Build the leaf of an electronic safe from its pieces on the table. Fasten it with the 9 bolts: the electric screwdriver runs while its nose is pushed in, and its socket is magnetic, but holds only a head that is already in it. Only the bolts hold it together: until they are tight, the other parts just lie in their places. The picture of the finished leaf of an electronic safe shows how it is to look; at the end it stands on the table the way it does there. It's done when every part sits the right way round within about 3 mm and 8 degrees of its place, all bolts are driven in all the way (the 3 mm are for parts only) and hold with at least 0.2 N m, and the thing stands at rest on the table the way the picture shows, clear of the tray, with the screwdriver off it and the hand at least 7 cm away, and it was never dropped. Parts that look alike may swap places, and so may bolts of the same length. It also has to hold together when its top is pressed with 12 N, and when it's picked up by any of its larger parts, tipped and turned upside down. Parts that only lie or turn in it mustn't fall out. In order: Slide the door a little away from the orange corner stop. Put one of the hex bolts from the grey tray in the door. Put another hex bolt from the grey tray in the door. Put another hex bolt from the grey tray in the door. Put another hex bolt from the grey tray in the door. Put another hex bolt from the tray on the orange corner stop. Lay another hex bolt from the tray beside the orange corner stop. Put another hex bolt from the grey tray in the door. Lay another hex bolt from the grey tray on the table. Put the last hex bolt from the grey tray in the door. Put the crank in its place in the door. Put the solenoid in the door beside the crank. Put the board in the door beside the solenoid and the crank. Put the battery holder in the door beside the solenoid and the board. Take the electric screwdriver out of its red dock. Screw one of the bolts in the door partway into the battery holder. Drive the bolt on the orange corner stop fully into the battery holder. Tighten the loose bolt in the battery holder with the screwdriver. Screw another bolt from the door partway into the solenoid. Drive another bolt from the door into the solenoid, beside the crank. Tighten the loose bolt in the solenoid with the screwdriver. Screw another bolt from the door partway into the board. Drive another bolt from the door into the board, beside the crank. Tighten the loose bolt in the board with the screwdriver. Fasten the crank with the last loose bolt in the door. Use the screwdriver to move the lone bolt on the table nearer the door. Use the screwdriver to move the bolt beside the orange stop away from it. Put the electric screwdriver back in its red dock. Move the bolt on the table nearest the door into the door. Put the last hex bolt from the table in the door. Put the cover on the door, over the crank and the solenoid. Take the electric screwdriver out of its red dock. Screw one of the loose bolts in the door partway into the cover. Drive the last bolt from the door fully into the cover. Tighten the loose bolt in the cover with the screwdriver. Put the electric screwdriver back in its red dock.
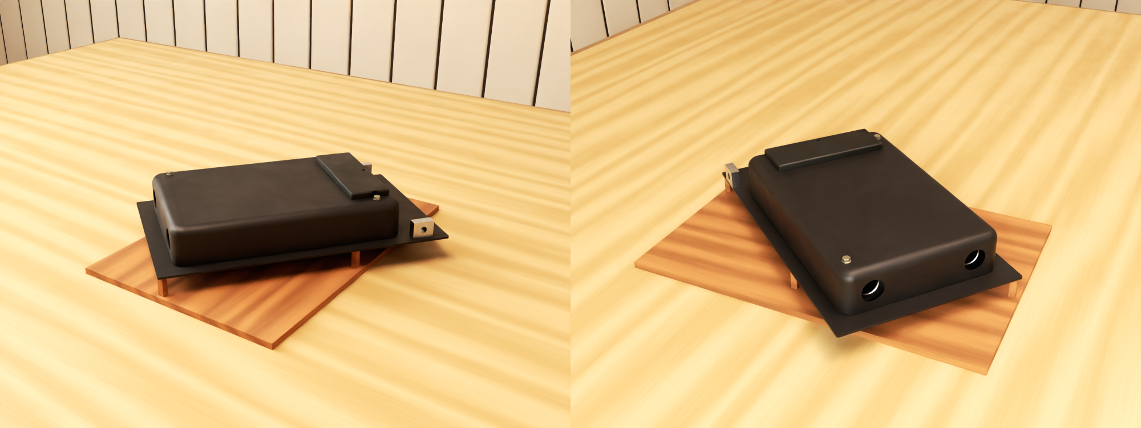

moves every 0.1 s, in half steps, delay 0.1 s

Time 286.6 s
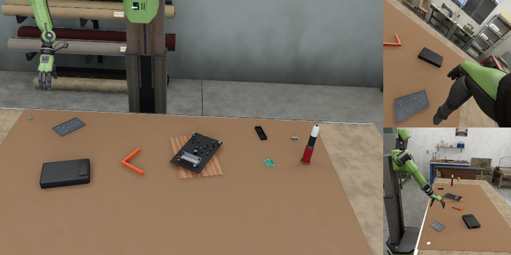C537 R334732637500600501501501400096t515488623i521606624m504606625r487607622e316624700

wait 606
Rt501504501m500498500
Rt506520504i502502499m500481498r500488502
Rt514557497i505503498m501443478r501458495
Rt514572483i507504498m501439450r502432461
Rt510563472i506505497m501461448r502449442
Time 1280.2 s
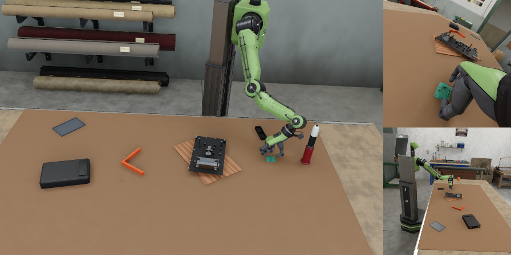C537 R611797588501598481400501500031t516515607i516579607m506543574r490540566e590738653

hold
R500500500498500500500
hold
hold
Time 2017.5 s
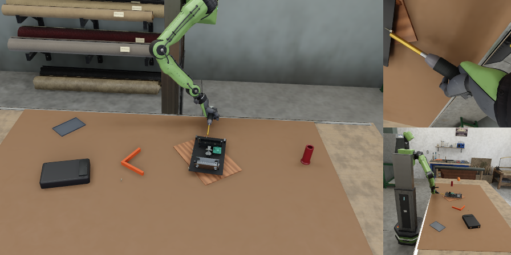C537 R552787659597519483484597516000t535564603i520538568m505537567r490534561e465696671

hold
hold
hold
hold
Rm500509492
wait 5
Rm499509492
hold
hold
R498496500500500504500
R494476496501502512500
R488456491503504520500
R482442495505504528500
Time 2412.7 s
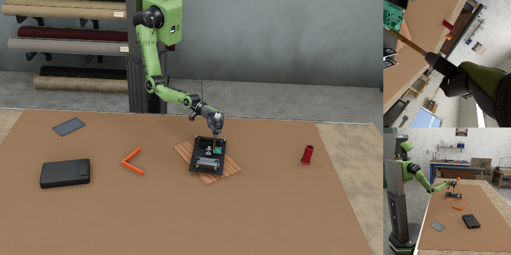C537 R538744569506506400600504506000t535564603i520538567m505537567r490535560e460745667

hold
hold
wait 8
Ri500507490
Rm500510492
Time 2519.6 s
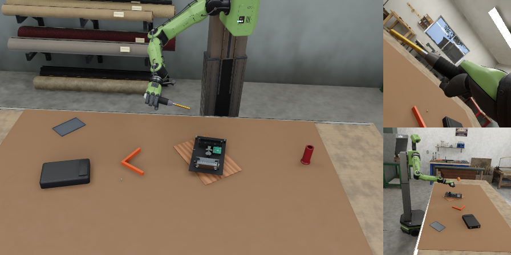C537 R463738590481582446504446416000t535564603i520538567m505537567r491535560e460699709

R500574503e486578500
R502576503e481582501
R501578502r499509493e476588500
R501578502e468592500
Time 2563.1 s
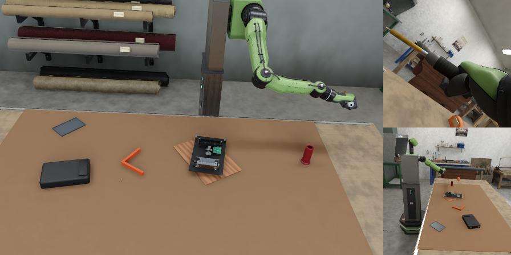C537 R714749628554580474582443495000t535564603i520538567m505537567r490536560e595713642

R489496486503502503500 B500500486
R481496473501504504500i501506490 B500500477
R478498465503506506500 B500500469
R475498463503506506500 B500500462
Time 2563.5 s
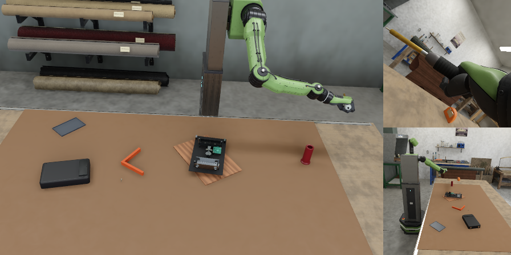C537 R706749617551581471582444489000t535564603i520538567m505537567r490536560e590711639

R475498465503506505500 B500500456
R477498468503506505500 B500500449
R477500472503506505500m501510493r499508492 B500500443
R477500474504506505500 B500500437
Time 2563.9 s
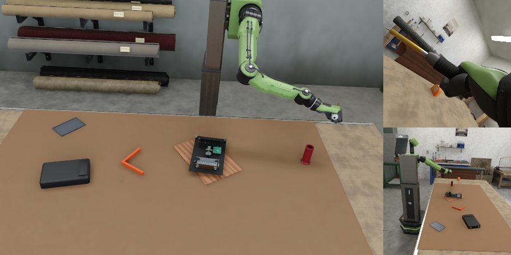C537 R681749593542583464581447474000t535564603i520538567m505537567r490535560e574705634

R476500475502506504500 B500500432
R477500477502506504500i501507491 B500500427
R478500482503506504500 B500500423
R480500486503506503500r500509493 B500500419
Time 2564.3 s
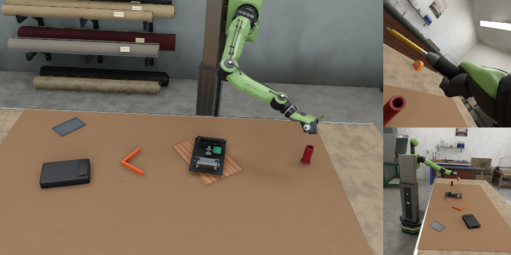C537 R636750567529585456572450452000t535564603i520538567m506537566r490535559e542699634

R481498488 B500500416
R484500492501504503500m499510493 B500500414
R487498495502504501500r499509494 B500500412
R490498498 B500500411
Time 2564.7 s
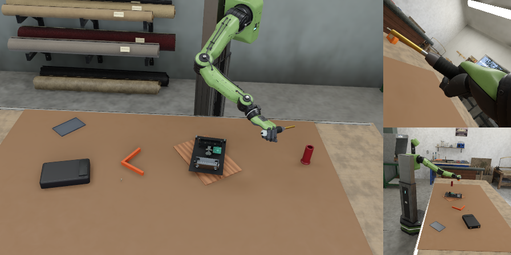C537 R591750555516586451559452435000t535564603i520538567m505537566r491535559e521698640

R492498499502502500500 B500500411
B500500412
B500500413
R504496504 B500500414
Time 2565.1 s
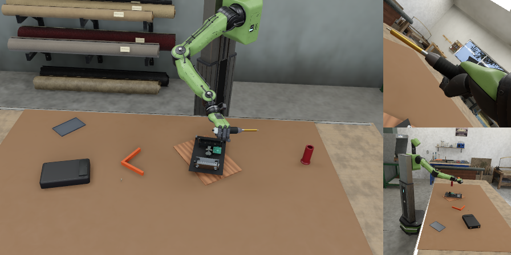C537 R539751555503586449540452422000t535564603i520538567m505537566r491536559e493697656

R506496503500498500500i500507491 B500500417
R513496504 B500500420
R517496502500496498500 B500500424
R521494502497496499500m500510494 B500500429
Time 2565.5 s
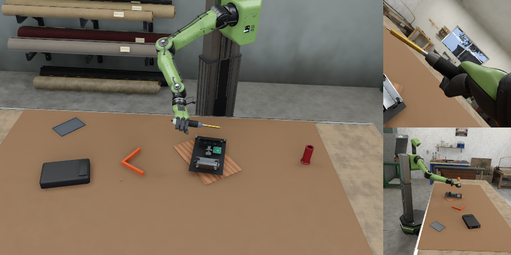C537 R495750568491586449521452415000t535564603i520538567m505537566r490536560e472697677

R525494499497496499500r499508494 B500500435
R530494498497494499500 B500500440
R530494499497494499500 B500500446
R532494496497494499500 B500500452
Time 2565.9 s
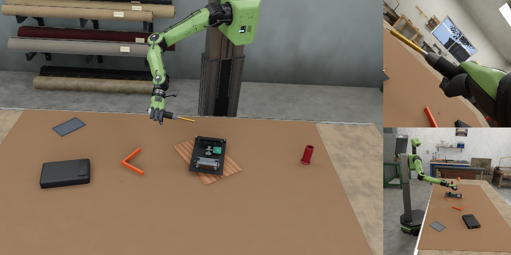C537 R467750583484585449508450414000t535564603i520538567m505537566r490536560e460700696

R534496494496494500500 B500500459
R535496492496494500500 B500500466
R539496490496494501500 B500500474
R542496490494494499500 B500500482
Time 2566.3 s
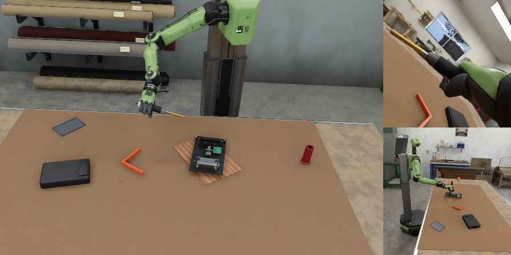C537 R455749593480583448503447415000t535564603i520538567m505537566r490536560e456704710

R542496489494494499500m501510493 B500500489
R540496487494494499500i501507492
R539498488496494501500
R531498491r499508493
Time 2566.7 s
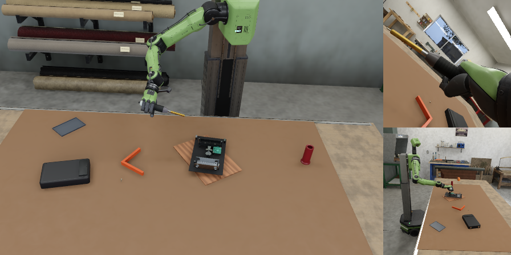C537 R459749593481580444505444418000t535564603i520538567m506537566r490536560e459711713

R520500497497498500500
R509498498499498498500
R504498502
Ri501507491m499510494
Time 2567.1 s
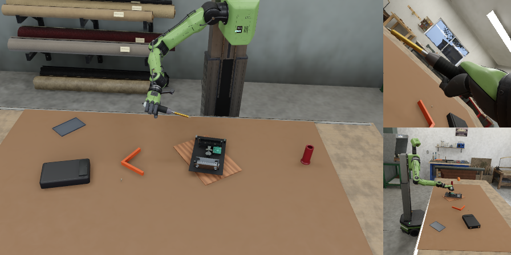C537 R462749592481580443506443418000t535564603i520538567m506537566r490536560e460714712

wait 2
R500498503
R501498502
hold
Rr500509493
hold
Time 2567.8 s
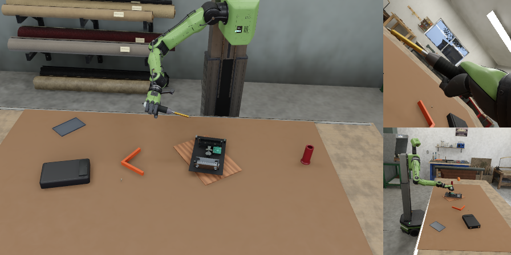C537 R462749592481580443506443418000t535564603i520538567m505537567r491536560e460714712

Rr500508494
hold
hold
hold
Rm500510493
hold
Rr499507493
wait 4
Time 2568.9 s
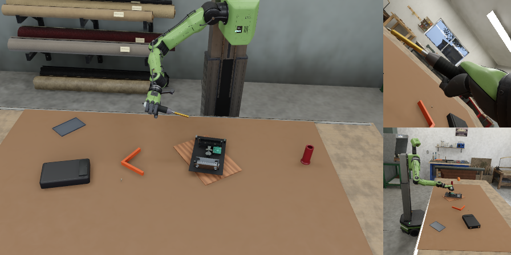C537 R462749592481580443506443418000t535564603i520538567m505537566r490535560e460714712

hold
hold
hold
Ri500506491
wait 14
Rr499508494
hold
hold
hold
hold
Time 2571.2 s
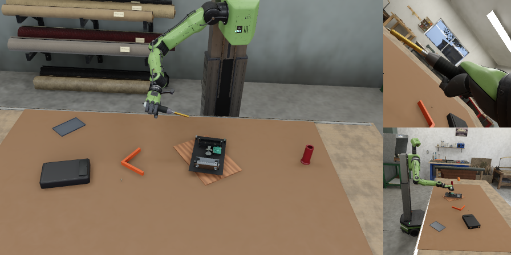C537 R462749592481580443506443418000t535564603i520538567m505537566r490536560e460714712

hold
R504498502501498502500
R516502495500494513500i501507491
R534504489499488526500m500511494
R546506485498486534500
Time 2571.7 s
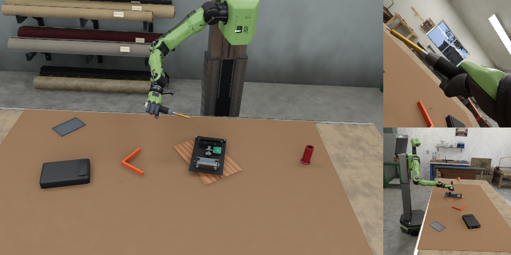C537 R464749591478578442512443419000t535564603i520538567m505537566r490536560e461715712

R551506481500486536500
R551504481498486534500
R552502483498486534500
R554498481498486534500
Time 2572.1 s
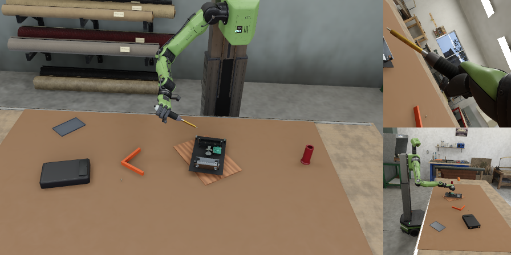C537 R473751587464570438534448422000t535564603i520538567m505537567r490536560e470724709

R555494480498488534500
R558490481498488534500
R559486482497486535500
R561484481497486535500
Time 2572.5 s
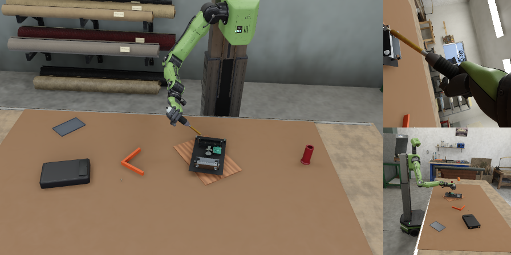C537 R486749581452556432555459427000t535564603i520538567m505537567r490536560e482733704

R560480479496488534500
R563478477496488534500
R566476477496488534500r500507493
R569472478494488535500
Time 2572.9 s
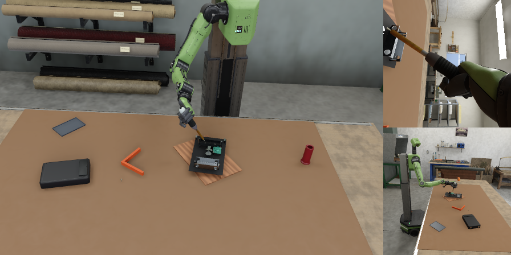C537 R496744576446542427568471433000t535564603i520538567m505537567r490536560e490736700

R570468479494488535500m500510493
R570466479494488535500
R569464482494488535500
R571462481493490533500
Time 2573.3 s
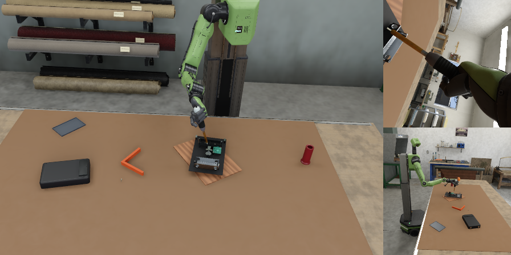C537 R511736570443522420580490441000t535564603i520538567m506537566r491535559e505740693

R571464481493490533500
R557488486495490526500
R539520495496492518500
R521538501
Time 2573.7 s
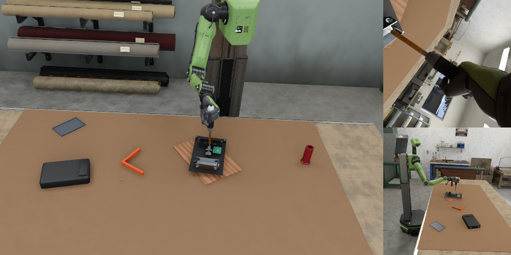C537 R522732567445508417584502445000t535564603i520538567m506537566r491535559e513741690

R508538504r499508494
R504524505500498500500
hold
hold
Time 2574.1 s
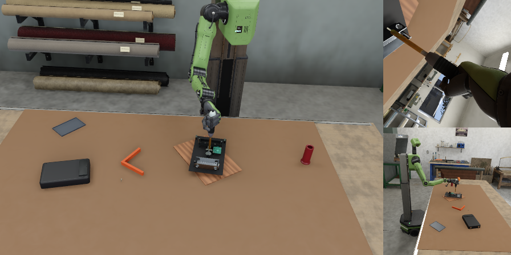C537 R523739567447505416585504447000t535564603i520538567m506537566r490535559e516742691

R503498500502500499500
hold
hold
Rm500511494
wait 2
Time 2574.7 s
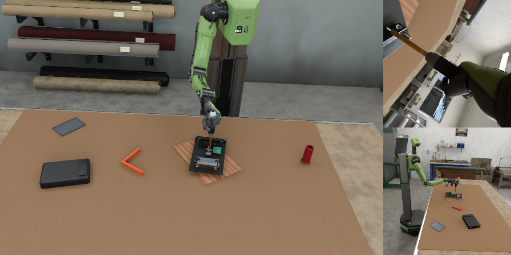C537 R523739567447506416585504447000t535564603i520538567m506537566r490536559e516742691

hold
hold
hold
hold
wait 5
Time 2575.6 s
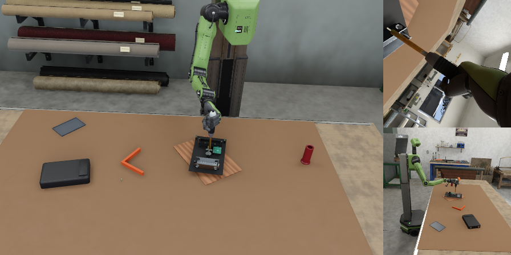C537 R523739567447506416585504447000t535564603i520538567m506537566r490536559e516742691

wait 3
Rr499508495
hold
Rm499510494
hold
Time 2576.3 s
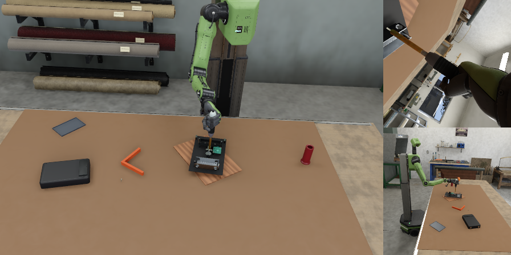C537 R523739567447506416585504447000t535564603i520538567m506537566r490536560e516742691

hold
Rr499508494
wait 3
Ri500506491m500510493
hold
Rr500507493
hold
hold
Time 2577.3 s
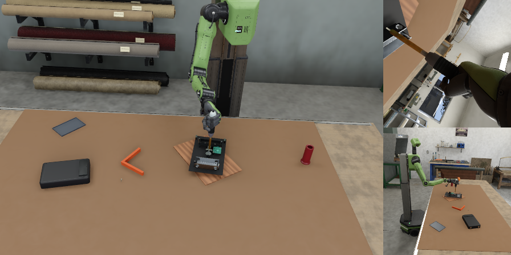C537 R523739567447506416585504447000t535564603i520538567m505537566r490536560e516742691

hold
Rm501510494
hold
hold
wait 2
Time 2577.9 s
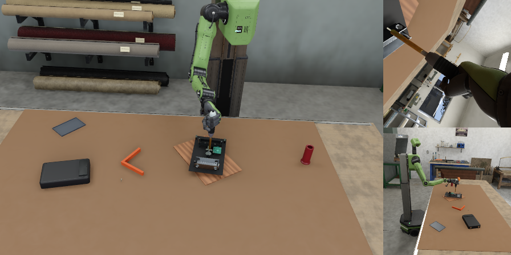C537 R523739567447506416585504447000t535564603i520538567m506537566r491536559e516742691

hold
Rm499510494
hold
hold
Ri501506491
Rr499508494
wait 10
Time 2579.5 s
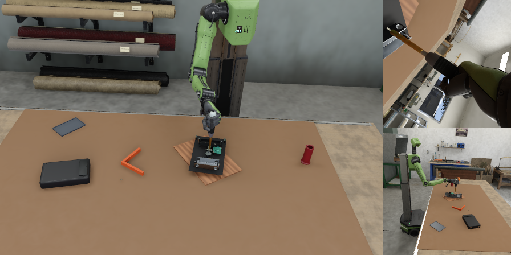C537 R523739567447506416585504447000t535564603i520538567m505537566r490536559e516742691

hold
hold
Rm500511494
hold
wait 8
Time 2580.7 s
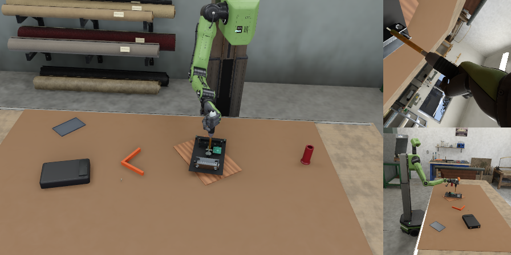C537 R523739567447506416585504447000t535564603i520538567m505537566r490536560e516742691

hold
hold
Ri500507491
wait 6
Rr500508494
Ri501506491m501510493
hold
hold
hold
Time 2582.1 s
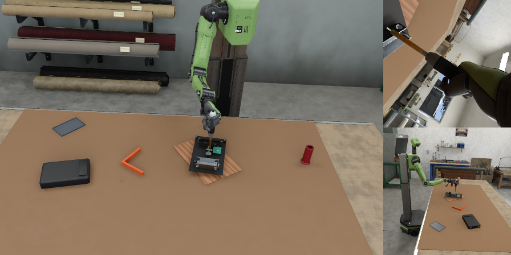C537 R523739567447506416585504447000t535564603i520538567m506537566r491536559e516742691

hold
Rm499510494
hold
hold
Rr499508494
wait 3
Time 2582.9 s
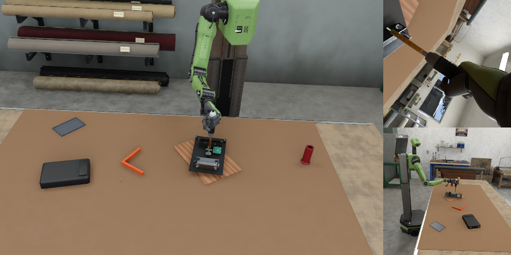C537 R523739567447506416585504447000t535564603i520538567m505537566r490536560e516742691

hold
hold
hold
hold
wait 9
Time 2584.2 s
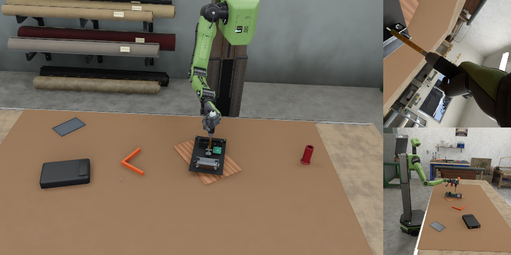C537 R523739567447506416585504447000t535564603i520538567m505537566r490536560e516742691

Ri500507491
hold
Rr499507494
hold
hold
hold
hold
hold
Ri501507491
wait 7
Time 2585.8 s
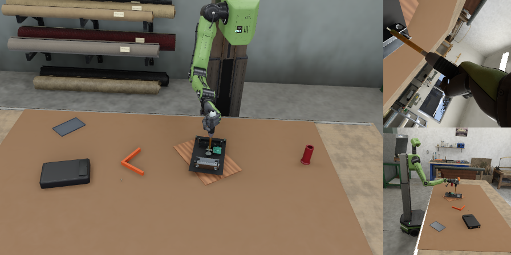C537 R523739567447506416585504447000t535564603i520538567m505537566r490536560e516742691

hold
hold
hold
hold
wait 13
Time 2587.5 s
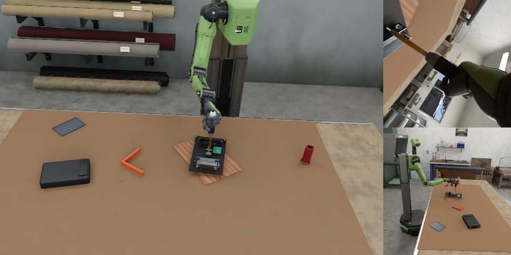C537 R523739567447506416585504447000t535564603i520538567m505537566r490536560e516742691

hold
hold
hold
hold
hold
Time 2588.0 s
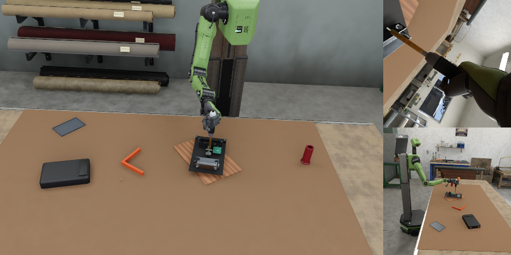C537 R523739567447506416585504447000t535564603i520538567m505537566r490536560e516742691

Rr500508493
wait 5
Rm501511494
Rr499508494
hold
hold
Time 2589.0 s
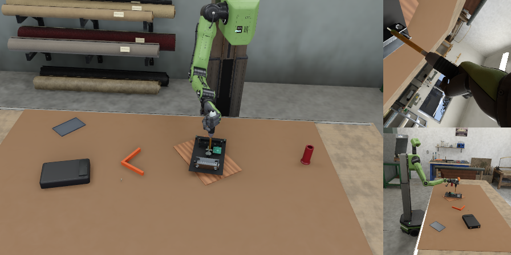C537 R523739567447506416585504447000t535564603i520538567m506537566r491536559e516742691

Rm499510494
hold
hold
hold
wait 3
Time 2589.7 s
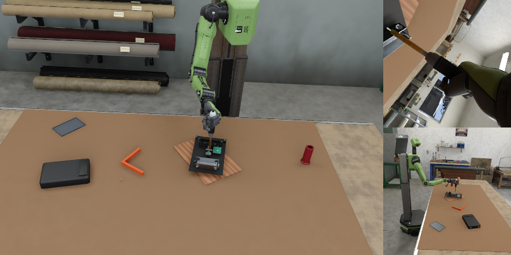C537 R523739567447506416585504447000t535564603i520538567m505537566r490536559e516742691

hold
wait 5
R500502503
R499508506503500500500
R500512507
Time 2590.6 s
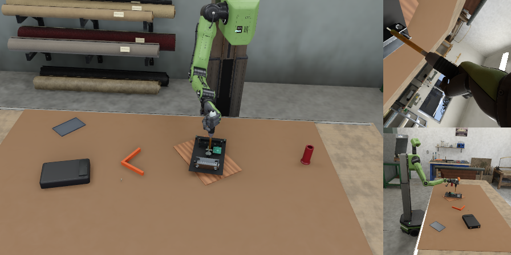C537 R523739567447506416585504447000t535564603i520538567m505537566r490536559e516742691

R502510506
R502510503
R502508503
R502506503
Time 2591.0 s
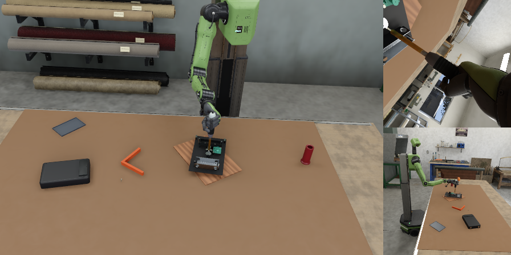C537 R523741568447506416585505447000t535564603i520538567m505537566r490536559e516743692

hold
R501500502
hold
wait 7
Rm500510493
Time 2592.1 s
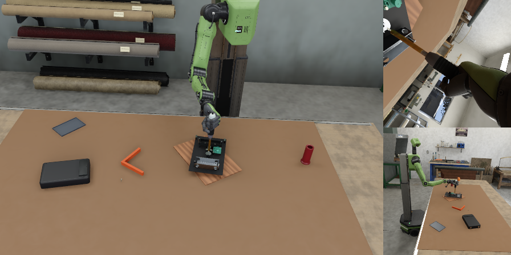C537 R523742568447506416585505447000t535564603i520538567m505537566r490536559e516743693

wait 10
Rm500511494
hold
hold
hold
hold
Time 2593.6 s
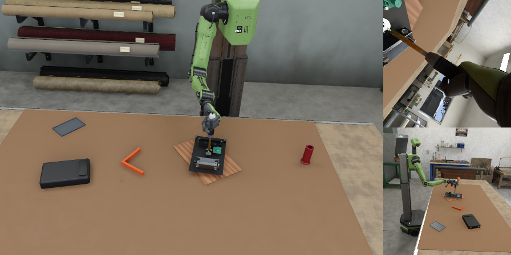C537 R523742568447506416585505447000t535564603i520538567m506537566r490536559e516743693

hold
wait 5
Rm499510494
hold
hold
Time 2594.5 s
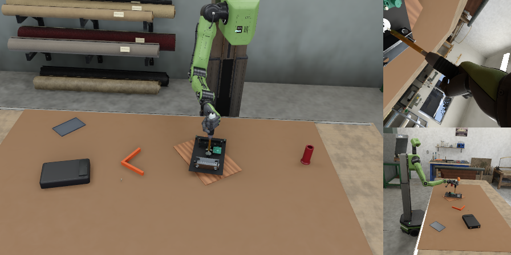C537 R523742568447506416585505447000t535564603i520538567m505537566r490536560e516743693

hold
hold
hold
hold
hold
Rm500510494
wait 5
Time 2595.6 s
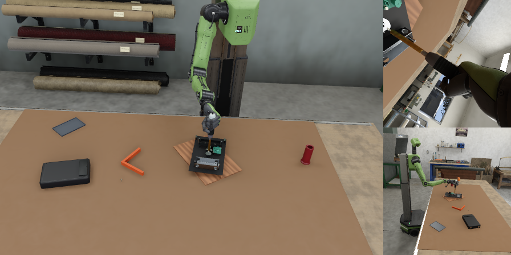C537 R523742568447506416585505447000t535564603i520538567m505537566r490536560e516743693

hold
Rm501510493
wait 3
Rr499508494
hold
Rm499510494
hold
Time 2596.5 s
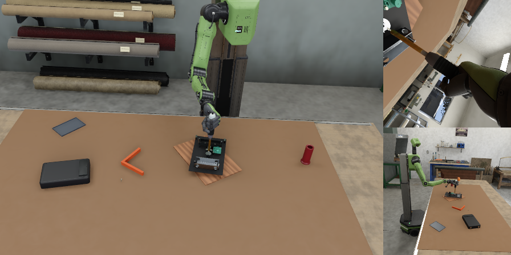C537 R523742568447506416585505447000t535564603i520538567m506537566r490536560e516743693

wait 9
Ri500506491
hold
hold
hold
